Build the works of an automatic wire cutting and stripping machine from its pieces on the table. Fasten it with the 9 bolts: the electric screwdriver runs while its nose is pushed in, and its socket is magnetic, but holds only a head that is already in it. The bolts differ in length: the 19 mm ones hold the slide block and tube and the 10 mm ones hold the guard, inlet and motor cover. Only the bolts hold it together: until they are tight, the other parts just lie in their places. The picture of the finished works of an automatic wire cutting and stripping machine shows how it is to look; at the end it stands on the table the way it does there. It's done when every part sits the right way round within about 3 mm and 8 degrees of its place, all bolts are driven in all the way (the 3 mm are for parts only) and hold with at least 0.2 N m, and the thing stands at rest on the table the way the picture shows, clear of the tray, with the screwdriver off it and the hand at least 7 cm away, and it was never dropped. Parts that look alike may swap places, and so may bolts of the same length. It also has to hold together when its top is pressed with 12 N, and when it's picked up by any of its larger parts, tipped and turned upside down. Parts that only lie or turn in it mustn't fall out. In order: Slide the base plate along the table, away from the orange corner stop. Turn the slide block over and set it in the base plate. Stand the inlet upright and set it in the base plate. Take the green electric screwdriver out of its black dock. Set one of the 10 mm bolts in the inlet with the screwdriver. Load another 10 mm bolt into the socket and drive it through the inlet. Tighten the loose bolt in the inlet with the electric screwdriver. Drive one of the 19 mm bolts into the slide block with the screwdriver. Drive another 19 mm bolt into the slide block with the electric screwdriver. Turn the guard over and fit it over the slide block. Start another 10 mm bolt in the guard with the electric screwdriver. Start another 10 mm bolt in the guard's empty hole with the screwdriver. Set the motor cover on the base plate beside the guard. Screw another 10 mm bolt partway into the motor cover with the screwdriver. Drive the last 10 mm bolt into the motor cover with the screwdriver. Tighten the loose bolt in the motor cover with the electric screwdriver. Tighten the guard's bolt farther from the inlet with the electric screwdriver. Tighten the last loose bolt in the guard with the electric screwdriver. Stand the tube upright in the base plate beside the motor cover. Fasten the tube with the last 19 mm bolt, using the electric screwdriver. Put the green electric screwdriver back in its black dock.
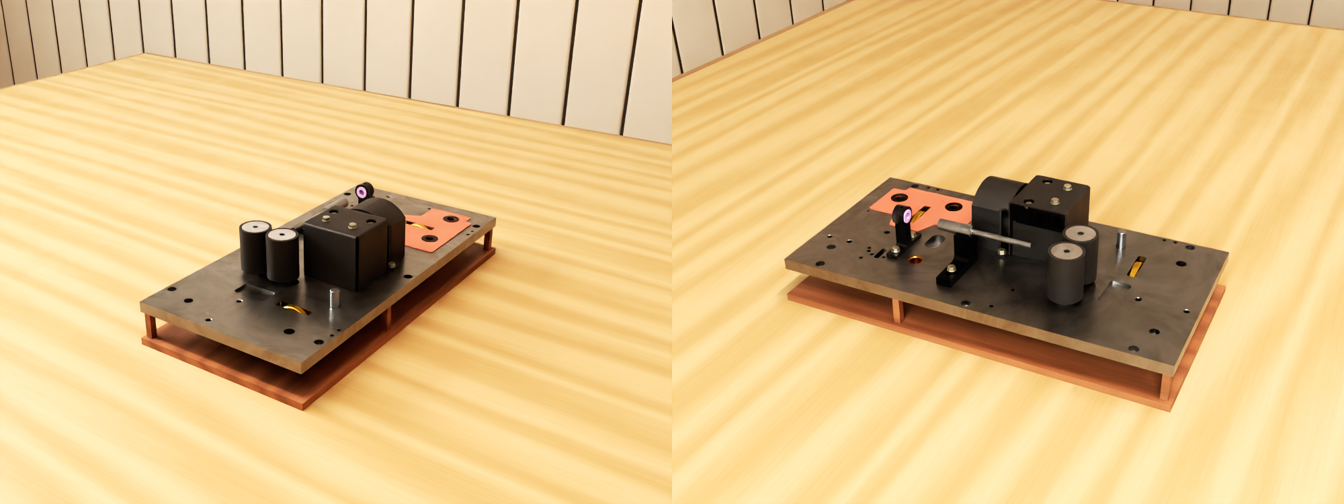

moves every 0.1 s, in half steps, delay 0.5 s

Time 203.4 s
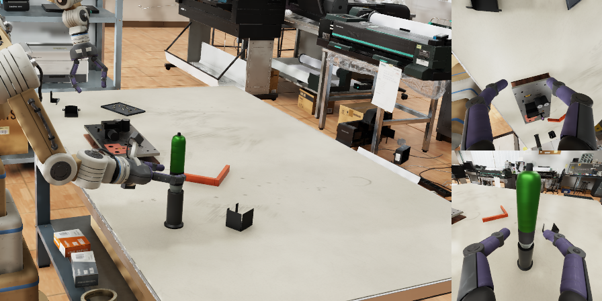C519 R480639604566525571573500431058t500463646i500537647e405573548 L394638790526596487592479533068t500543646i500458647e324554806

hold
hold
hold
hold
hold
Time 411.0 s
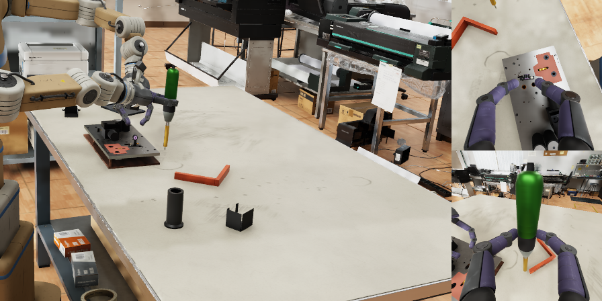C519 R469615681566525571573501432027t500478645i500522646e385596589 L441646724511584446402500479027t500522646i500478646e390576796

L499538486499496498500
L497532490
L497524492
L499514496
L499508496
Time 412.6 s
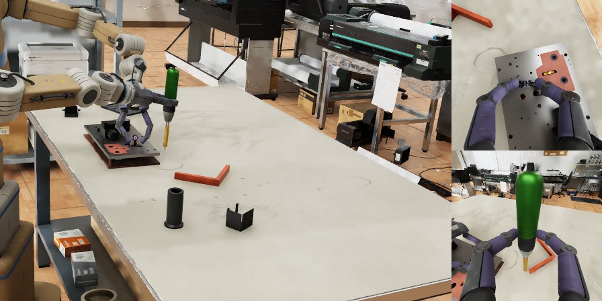C519 R469615681566525571573501432027t500478645i500522646e385596589 L442659720513583446403499475026t500521646i500479646e391584791

Ri500463480 Lt500495500i500504500
Rt500517492i500476487 Lt500494500i500504500
Ri500478489 Lt500500499i500504500
R498496501i500478488 Lt500498499i500501500
Rt500518491i500476486 Lt500495498i500505498
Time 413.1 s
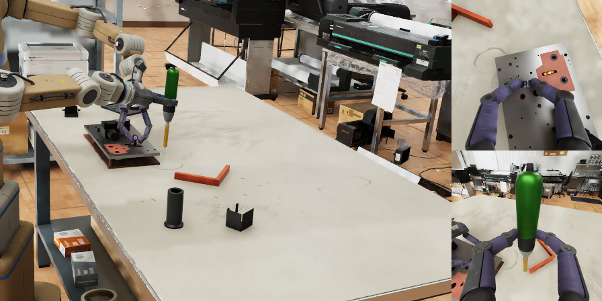C519 R469615681566525571573501432022t500481645i500519645e385596589 L442659720513583446403499475011t500513646i500485646e391584791

Rt500519490i500475485 Li500504498
Ri500475484 Lt500494498
Rt500520489i500474483
Ri500473483 Lt500493497i500506497
Lt500490495i500511495
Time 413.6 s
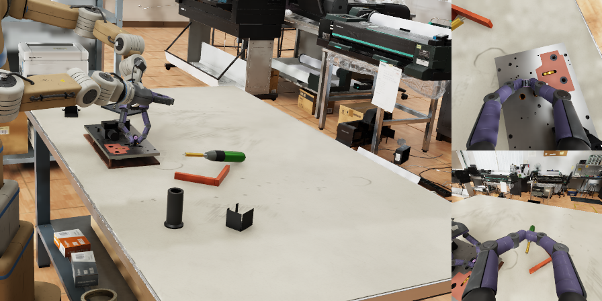C519 R469615681566525571573501432000t500493642i500503641e385596589 L442658720513583446403499475005t500511647i500489647e391584791

Rt500520488 Li500512495
Rt500521488
Ri500472482
hold
hold
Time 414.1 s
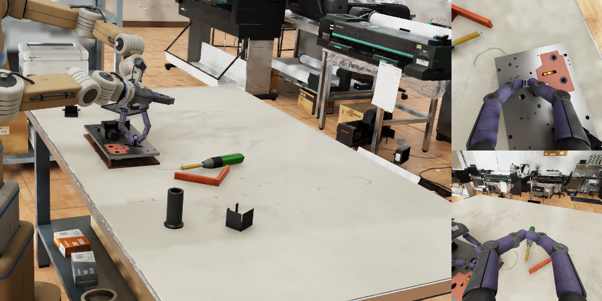C519 R469615681566525571573501432000t500493643i500503641e385595589 L442659720513583446403499475004t500509647i500489646e391584791

Rt500522487i500472481
hold
hold
hold
Ri500471481
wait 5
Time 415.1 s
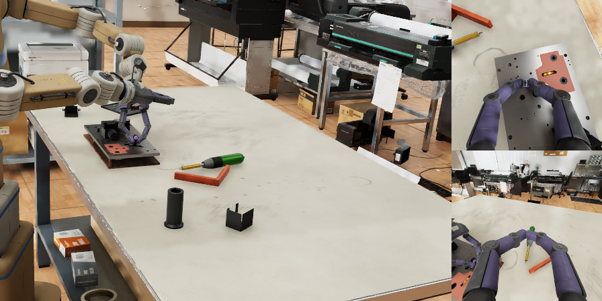C519 R469615681566525571573501432000t500493643i500503642e385595589 L442659719513583446403499475003t500509646i500489646e391584790

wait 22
L499498506
hold
hold
Lt500490496
hold
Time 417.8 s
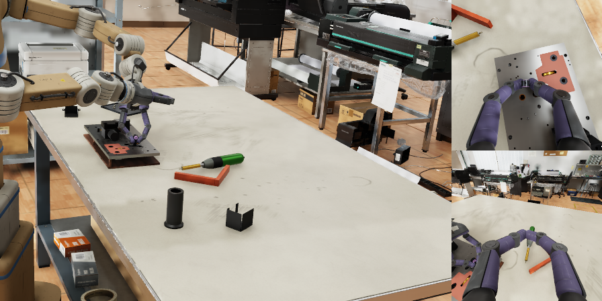C519 R469615681566525571573501432000t500493643i500503642e385595589 L442659719513583446403499475003t500509646i500489646e391584790

hold
hold
hold
hold
hold
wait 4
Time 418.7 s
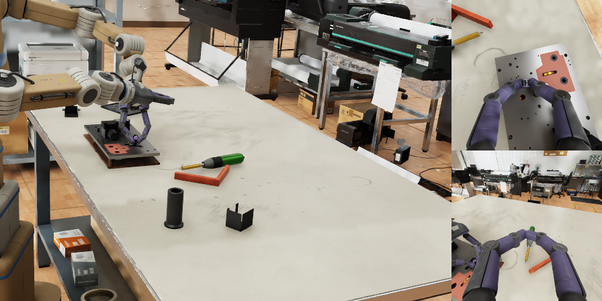C519 R469615681566525571573501432000t500493643i500503642e385595589 L442659719513583446403499475003t500509646i500490646e391584790

hold
hold
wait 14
L496498508502498499500
L494498509502494499500
L494498509500492500500
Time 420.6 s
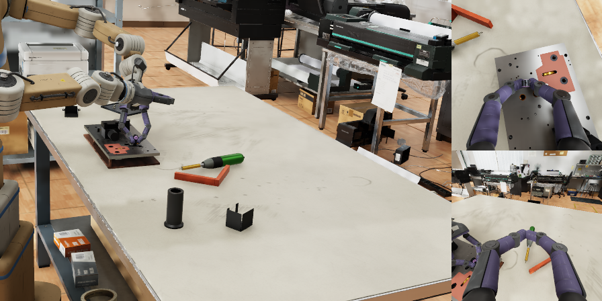C519 R469615681566525571573501432000t500493643i500503642e385595589 L442659719513583446403499475003t500509646i500490646e391584790

L493500510500494500500i500510496
R497498502 L494500509500496500500
hold
hold
hold
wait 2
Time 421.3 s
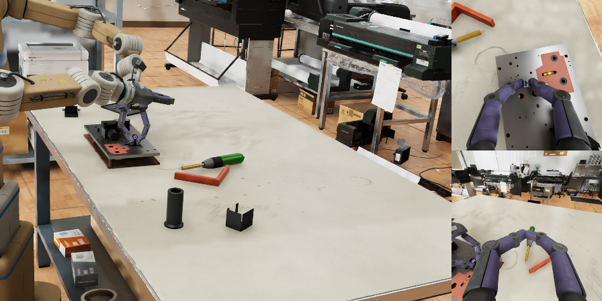C519 R469615681566525571573501432000t500493643i500503642e385595589 L442658720516583446404500471003t500510647i500490646e390585793

hold
L496500508503500500500
Lt500489495
hold
hold
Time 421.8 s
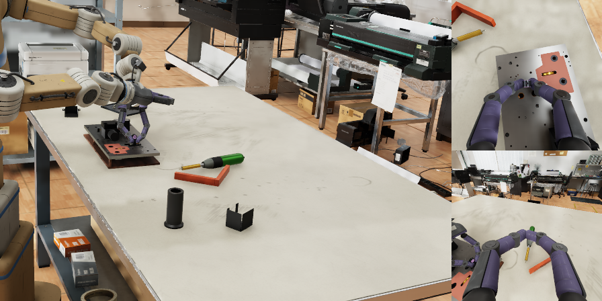C519 R469615681566525571573501432000t500493643i500503642e385596589 L442658720516582446404499471003t500510647i500490646e389585793

hold
hold
hold
hold
Li500509496
hold
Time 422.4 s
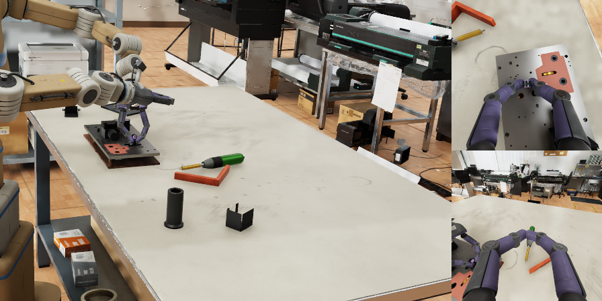C519 R469615681566525571573501432000t500493643i500503642e385596589 L442658720516583446404499471003t500510647i500490646e390585793

hold
L497502510501496502500
L497502510501492502500
L497504510502492499500
L497504510502494499500
Li500508497
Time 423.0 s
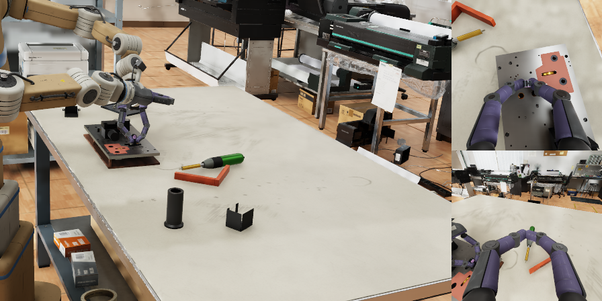C519 R469615681566525571573501432000t500493643i500503642e385596589 L442658720516583446404500471002t500510647i500491645e390585793

L497504510503498500500
hold
hold
hold
hold
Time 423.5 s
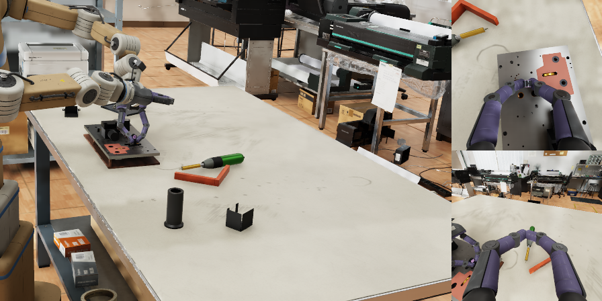C519 R469615681566525571573501432000t500493643i500503642e385596589 L442658720519582447406499466002t500510647i500491645e389586794

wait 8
Lt500488495
hold
hold
hold
hold
hold
hold
L498506511503496500500
L498506511503494500500
L498506511503492500500
L498506511503492500500t500488494
hold
Lt500489495i500510496
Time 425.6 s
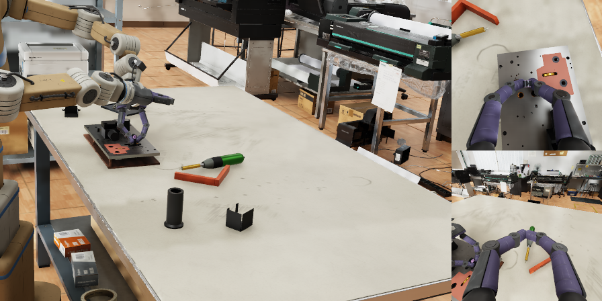C519 R469615681566525571573501432000t500493643i500503642e385596589 L442658720519583447406499465002t500510647i500491645e389586794

hold
hold
hold
hold
hold
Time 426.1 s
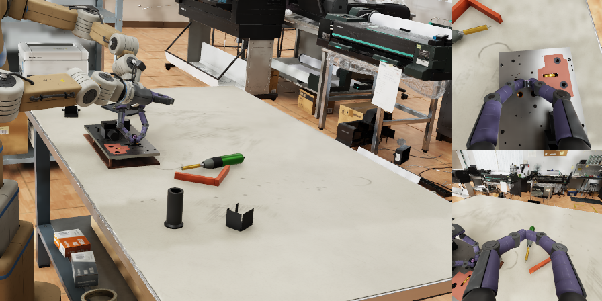C519 R469615681566525571573501432000t500493643i500503642e385596590 L442658720521583448408499461002t500510647i500491645e388586794

hold
hold
hold
hold
hold
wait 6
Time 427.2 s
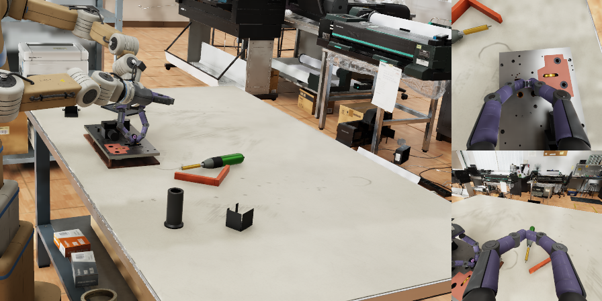C519 R469615681566525571573501432000t500493643i500503642e385596590 L442658720521583448408499461002t500510647i500491645e388586794

L500506510502496499500
L501506512
L502506513503494500500
hold
hold
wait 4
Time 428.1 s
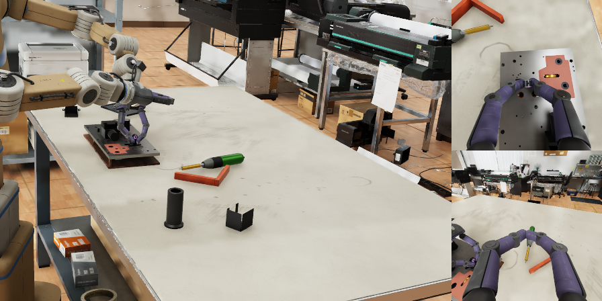C519 R469615681566525571573501432000t500493643i500503642e385596590 L442659720523582448409499459002t500510647i500492645e388587795

hold
hold
hold
L498508511
hold
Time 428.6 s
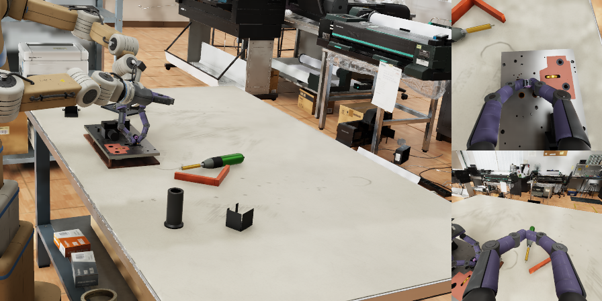C519 R469615681566525571573501432000t500493643i500503642e385596590 L443659720523583449409499458002t500510647i500492645e388587794

hold
hold
hold
hold
hold
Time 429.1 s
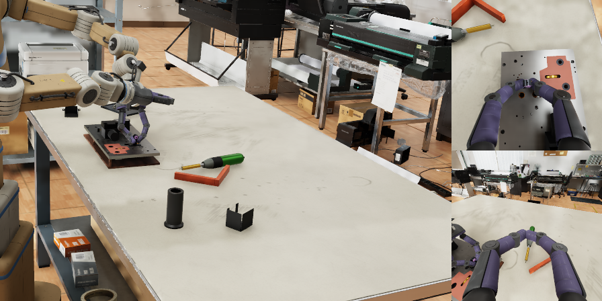C519 R469615681566525571573501432000t500493643i500503642e385596590 L443659720523583449409499458001t500510647i500492645e388587794

Li500508497
hold
hold
hold
hold
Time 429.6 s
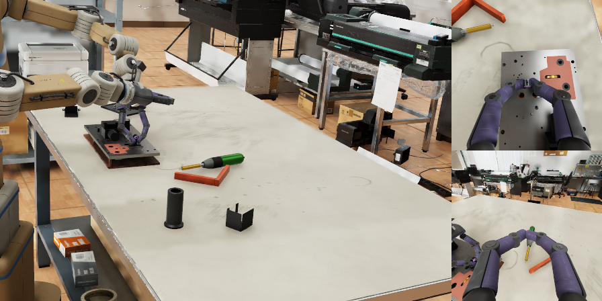C519 R469615681566525571573501432000t500493643i500503642e385596590 L443659720523583449409499458001t500510647i500492645e388587794

hold
hold
hold
hold
hold
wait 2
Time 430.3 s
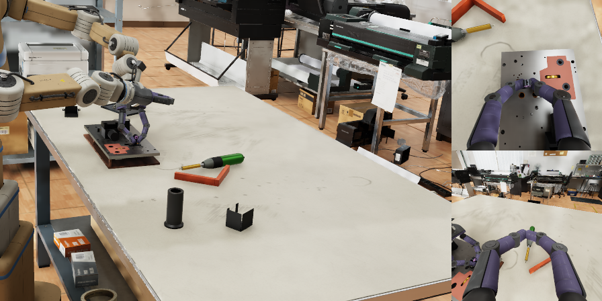C519 R469615681566525571573501432000t500493643i500503642e385596590 L443659720523583449409499458001t500510647i500492645e388587794

hold
hold
L496508515
L495510516
L496512518
hold
L496512518i500509496
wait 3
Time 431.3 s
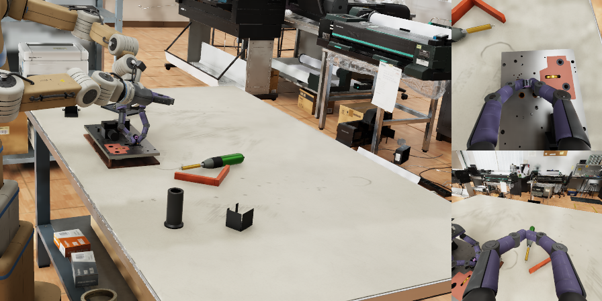C519 R469615681566525571573502432000t500493643i500503642e385596590 L443659720523582448409499458001t500510647i500492645e388587795

hold
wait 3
L493512515
L495512514
hold
hold
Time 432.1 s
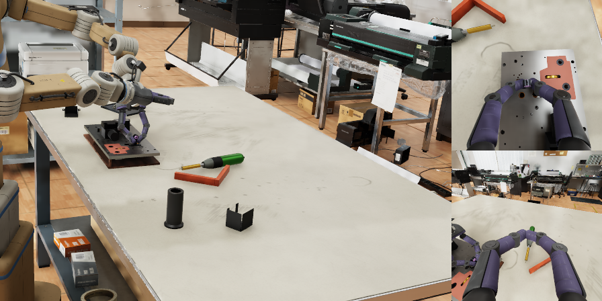C519 R469615681566525571573501432000t500493643i500503642e385596590 L443659720523582448409499458001t500510647i500492645e388587795

hold
hold
hold
hold
hold
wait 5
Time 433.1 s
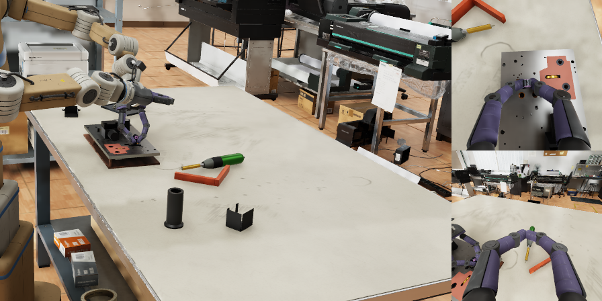C519 R469615681566525571573501432000t500493643i500503642e385596590 L443659720523582448409499458001t500510646i500492645e388587795

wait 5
Lt500494498i500505498
Lt500499500i500501500
Lt500502500i500498500
Lt500504500i500496500
Lt500510499i500490500
Lt500511500i500491501
L491512511t500511500i500493501
Lt500509501i500496501
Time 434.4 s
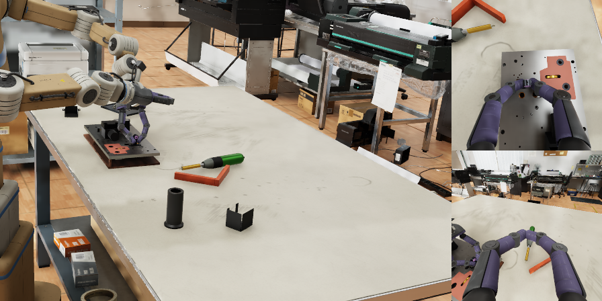C519 R469615681566525571573501432000t500493643i500503642e385596590 L443659720523582448409499458002t500511647i500491646e388587795

Lt500508501
L495506504t500506501
Rt500521487 L500498500t500499500
L499494498t500499500i500501500
Lt500493498i500510497
